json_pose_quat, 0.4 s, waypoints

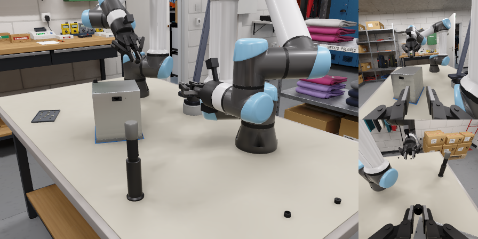R 351 84 1072, 5 74 -67, 99 -12 -5, 15. L 337 372 1018, -7 -100 -2, -99 8 -8, 31. Camera 964 1124 1275, -58 -74 -35, -79 62 0
{"right": {"position": [0.351, 0.084, 1.072], "rotation": [0.285, -0.689, -0.601, -0.287], "gripper": 0.015}, "left": {"position": [0.337, 0.372, 1.018], "rotation": [0.493, 0.465, -0.543, 0.496], "gripper": 0.031}}

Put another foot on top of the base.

{"right": {"position": [0.321, 0.019, 1.036], "rotation": [0.139, -0.774, -0.601, -0.139], "gripper": 0.000}, "left": {"position": [0.306, 0.451, 0.980], "rotation": [0.413, 0.494, -0.644, 0.413]}}
